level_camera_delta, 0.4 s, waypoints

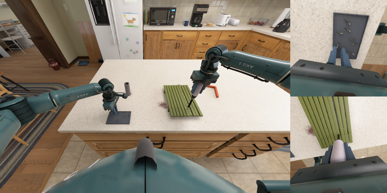R 292 365 410, -1 100 1, 100 1 1, 33. L -195 512 379, 0 100 0, -16 0 -99, 14. Base. Head 0 45. Camera 549, 0 71 71, 100 0 0

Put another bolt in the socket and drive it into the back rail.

R500506499499500500467 L500500500 E499500
